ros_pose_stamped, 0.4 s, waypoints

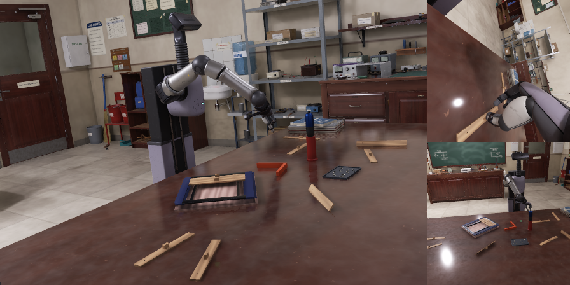R 536 21 121, 28 23 -93, -52 85 6, 8, tips 12 25 104, 13 53 105, 5 36 62, -8 34 55. Base. Camera 1628 -1793 526, -61 76 -20, 79 60 -11
pose: {position: {x: 0.5359, y: 0.0207, z: 0.1213}, orientation: {x: -0.261, y: 0.948, z: 0.076, w: 0.166}}
gripper: {position: 0.0077}
thumb: {thumb_x: 0.0124, thumb_y: 0.0246, thumb_z: 0.1040}
index: {index_x: 0.0127, index_y: 0.0535, index_z: 0.1049}
middle: {middle_x: 0.0052, middle_y: 0.0362, middle_z: 0.0619}
ring: {ring_x: -0.0081, ring_y: 0.0338, ring_z: 0.0555}
base: {forward: 0.0000, left: 0.0000, turn_left: 0.000}

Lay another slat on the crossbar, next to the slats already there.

pose: {position: {x: 0.5360, y: 0.0207, z: 0.1212}, orientation: {x: -0.261, y: 0.948, z: 0.077, w: 0.166}}
gripper: {position: 0.0078}
thumb: {thumb_x: 0.0125, thumb_y: 0.0245, thumb_z: 0.1040}
index: {index_x: 0.0126, index_y: 0.0527, index_z: 0.1049}
middle: {middle_x: 0.0054, middle_y: 0.0363, middle_z: 0.0619}
ring: {ring_x: -0.0082, ring_y: 0.0337, ring_z: 0.0556}
base: {forward: -0.0009, left: 0.1077, turn_left: 0.000}
